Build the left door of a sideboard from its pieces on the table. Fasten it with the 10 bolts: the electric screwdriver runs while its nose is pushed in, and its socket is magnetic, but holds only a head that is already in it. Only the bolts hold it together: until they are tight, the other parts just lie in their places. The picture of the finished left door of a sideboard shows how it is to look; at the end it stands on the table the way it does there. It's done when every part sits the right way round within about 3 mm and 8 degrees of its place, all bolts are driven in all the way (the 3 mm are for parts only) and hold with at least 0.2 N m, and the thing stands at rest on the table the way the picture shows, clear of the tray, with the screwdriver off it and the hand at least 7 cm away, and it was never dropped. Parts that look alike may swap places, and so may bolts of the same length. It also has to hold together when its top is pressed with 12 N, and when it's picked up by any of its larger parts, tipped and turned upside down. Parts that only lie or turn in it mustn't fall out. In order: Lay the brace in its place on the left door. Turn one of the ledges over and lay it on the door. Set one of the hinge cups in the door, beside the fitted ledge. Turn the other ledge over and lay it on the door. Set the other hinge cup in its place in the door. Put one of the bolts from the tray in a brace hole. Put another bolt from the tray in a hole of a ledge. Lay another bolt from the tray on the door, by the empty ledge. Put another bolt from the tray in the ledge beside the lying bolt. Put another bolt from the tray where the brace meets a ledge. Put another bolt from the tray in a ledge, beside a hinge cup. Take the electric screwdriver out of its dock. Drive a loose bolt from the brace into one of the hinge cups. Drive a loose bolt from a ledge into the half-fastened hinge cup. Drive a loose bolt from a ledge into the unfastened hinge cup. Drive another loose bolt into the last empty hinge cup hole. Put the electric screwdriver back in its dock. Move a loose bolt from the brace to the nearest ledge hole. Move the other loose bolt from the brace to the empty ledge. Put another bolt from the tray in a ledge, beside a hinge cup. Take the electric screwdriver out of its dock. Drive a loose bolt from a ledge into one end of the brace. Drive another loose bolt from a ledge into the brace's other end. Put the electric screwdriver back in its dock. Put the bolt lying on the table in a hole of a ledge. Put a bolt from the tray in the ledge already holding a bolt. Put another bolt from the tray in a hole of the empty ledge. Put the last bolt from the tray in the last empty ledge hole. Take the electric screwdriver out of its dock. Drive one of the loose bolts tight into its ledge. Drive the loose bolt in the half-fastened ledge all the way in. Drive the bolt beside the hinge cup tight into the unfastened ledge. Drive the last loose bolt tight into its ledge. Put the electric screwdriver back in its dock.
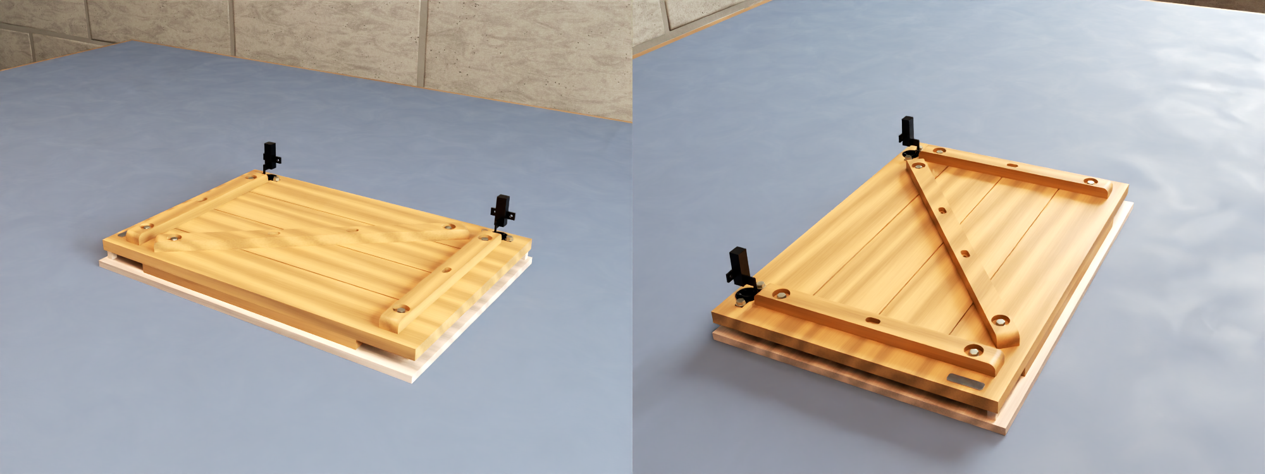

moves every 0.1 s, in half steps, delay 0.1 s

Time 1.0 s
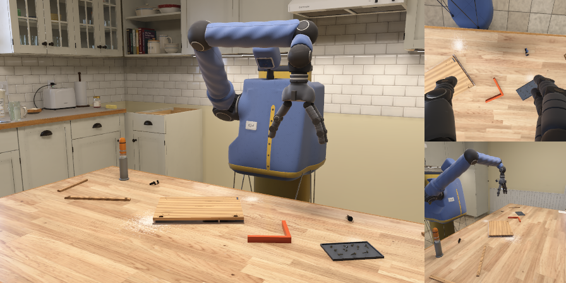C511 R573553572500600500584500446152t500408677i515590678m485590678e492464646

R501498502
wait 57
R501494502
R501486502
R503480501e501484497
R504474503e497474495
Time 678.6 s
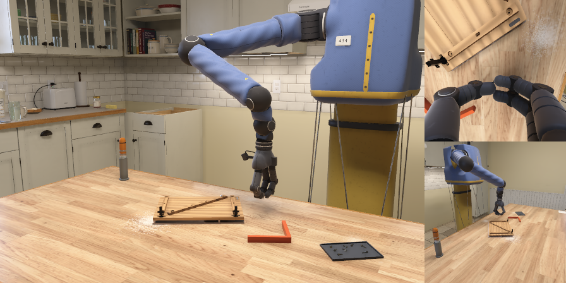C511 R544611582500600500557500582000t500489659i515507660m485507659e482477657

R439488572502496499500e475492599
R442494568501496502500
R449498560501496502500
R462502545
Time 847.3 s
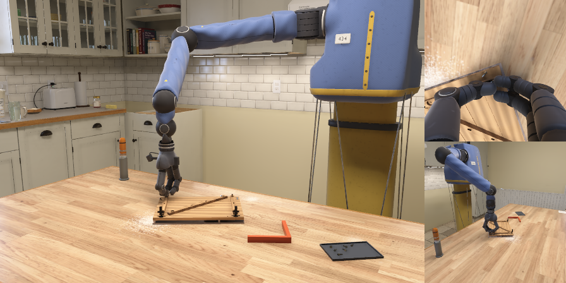C511 R458617606500600500538500593000t500490658i515507659m485508659e472464692

Rt500492501i500508501m500508501
hold
Rt500498500
hold
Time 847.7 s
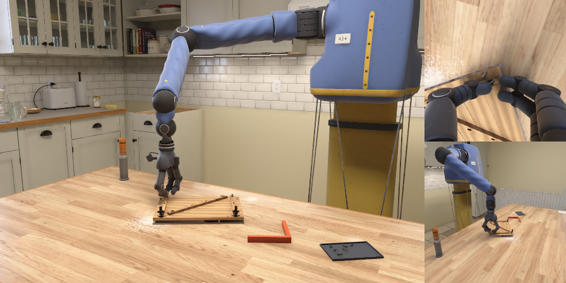C511 R458617606500600500538500593012t500482659i515516660m485516660e472464692

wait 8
R504486500
R508470498
R513462496
R520462495
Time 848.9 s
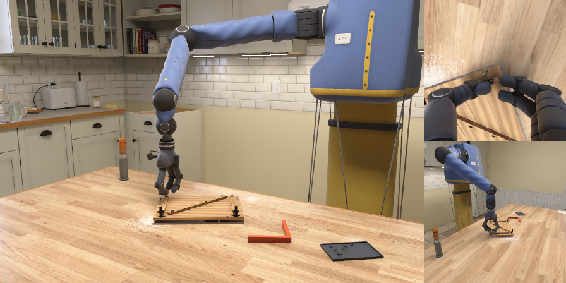C511 R458614605500600500538500593012t500482659i515516660m485516660e472463693

R515474495
R510488497
hold
hold
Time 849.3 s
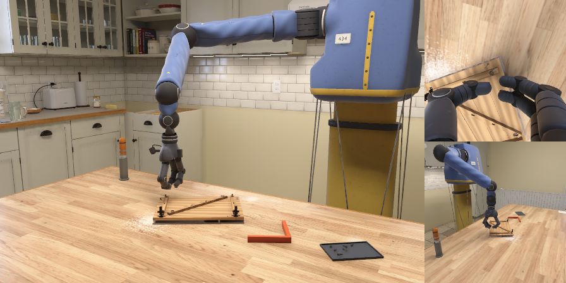C511 R461609604500600500538500593012t500482659i515516660m485516660e472461694

hold
hold
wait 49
R504494500
R511488495
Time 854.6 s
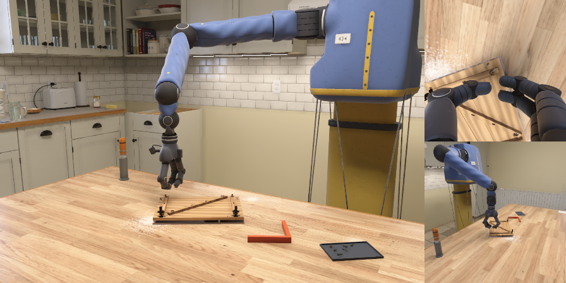C511 R461609604500600500538500593012t500482659i515516660m485516660e472461694

R519480489
R532478478500510500500
R542480468500520500500e503500474
R557482457500528500500
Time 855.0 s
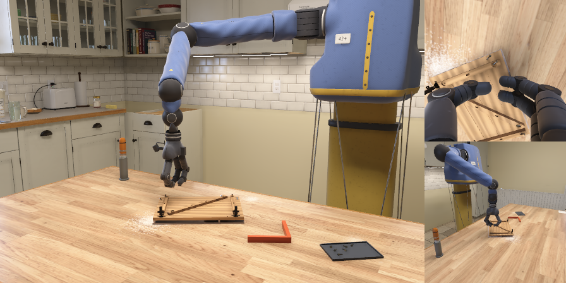C511 R466606600500600500543500590012t500482659i515516660m485516660e472460693

R569484446500534500500
R578486444501534502500
R575484448503534501500e508510447
R575484444500534500500
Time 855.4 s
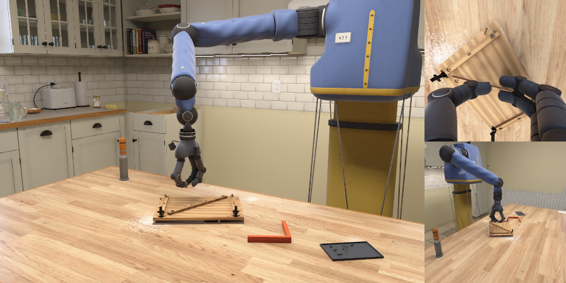C511 R478604591500600500561500579012t500482659i515516660m485516660e473462684

R575486444500534500500
R578488442500534500500e516514437
R584490439500534500500
R583492437500534500500
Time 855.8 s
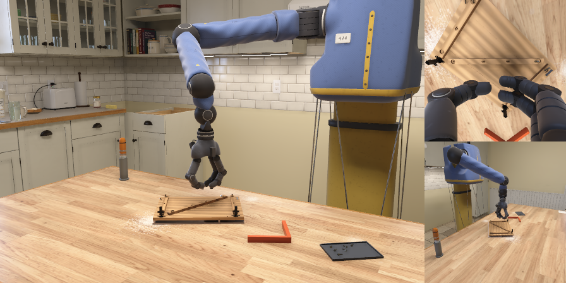C511 R494601578500600500580500560012t500482659i515516660m485516660e475464672

R580498441500532500500
R578498442500532500500e524520430
R574498442500534500500
R575496444500534500500
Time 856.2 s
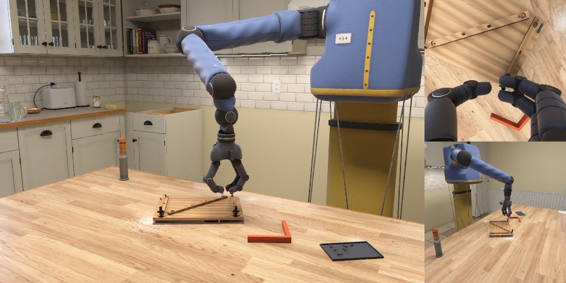C511 R512601564500600500593500538012t500482659i515516660m485516660e480468656

R577494444500534500500
R576494441500532500500
R574496437500532500500e540518427
R578498437500534500500
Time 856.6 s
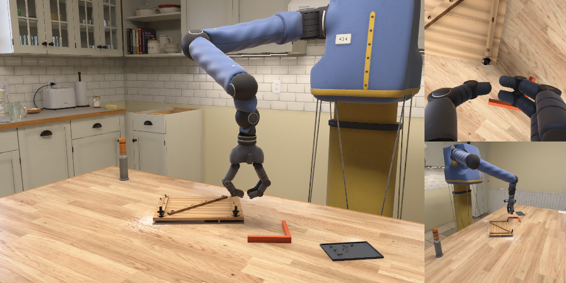C511 R530600550500600501600500509012t500482659i515516660m485516660e487473641

R583500442500534500500
R579500444500534500500
R578498442498534501500e550514433
R582500444498534501500e554492425
